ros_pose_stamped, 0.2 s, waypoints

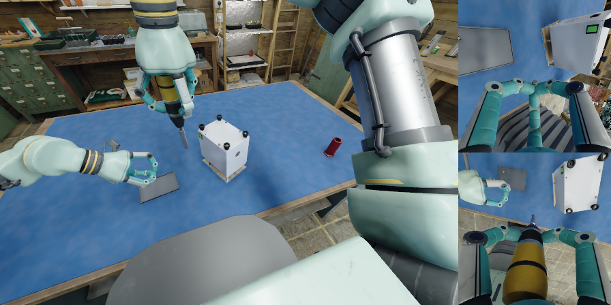R 423 -20 381, 3 2 -100, -26 -97 -3, 31, tips 0 -31 134, 19 9 133, -15 11 131. L 468 104 150, 12 -68 -72, 54 -57 62, 0, tips 0 8 133, 8 -4 134, -6 -3 132. Base. Head -19 47. Camera 102 -25 572, 65 -22 -73, -32 -95 0
right_pose: {position: {x: 0.4233, y: -0.0197, z: 0.3808}, orientation: {x: -0.991, y: 0.130, z: -0.013, w: 0.012}}
right_gripper: {position: 0.0307}
right_thumb: {thumb_x: 0.0000, thumb_y: -0.0308, thumb_z: 0.1343}
right_index: {index_x: 0.0187, index_y: 0.0089, index_z: 0.1332}
right_middle: {middle_x: -0.0150, middle_y: 0.0109, middle_z: 0.1313}
left_pose: {position: {x: 0.4676, y: 0.1035, z: 0.1500}, orientation: {x: 0.884, y: 0.283, z: -0.050, w: 0.370}}
left_gripper: {position: 0.0000}
left_thumb: {thumb_x: 0.0000, thumb_y: 0.0080, thumb_z: 0.1334}
left_index: {index_x: 0.0077, index_y: -0.0042, index_z: 0.1335}
left_middle: {middle_x: -0.0056, middle_y: -0.0035, middle_z: 0.1318}
base: {forward: 0.0000, left: 0.0000, turn_left: 0.000}
head: {pan: -0.328, tilt: 0.814}

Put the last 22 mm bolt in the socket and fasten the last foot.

right_pose: {position: {x: 0.4234, y: -0.0195, z: 0.3819}, orientation: {x: -0.991, y: 0.132, z: -0.014, w: 0.012}}
right_gripper: {position: 0.0157}
right_thumb: {thumb_x: 0.0000, thumb_y: -0.0135, thumb_z: 0.1261}
right_index: {index_x: 0.0065, index_y: 0.0010, index_z: 0.1252}
right_middle: {middle_x: 0.0020, middle_y: -0.0051, middle_z: 0.1112}
left_pose: {position: {x: 0.4596, y: 0.0914, z: 0.1634}, orientation: {x: 0.901, y: 0.111, z: 0.010, w: 0.420}}
left_thumb: {thumb_x: 0.0000, thumb_y: 0.0030, thumb_z: 0.1304}
left_index: {index_x: 0.0026, index_y: 0.0009, index_z: 0.1286}
left_middle: {middle_x: -0.0016, middle_y: -0.0014, middle_z: 0.1288}
base: {forward: 0.0000, left: 0.0002, turn_left: 0.001}
head: {pan: -0.325, tilt: 0.814}
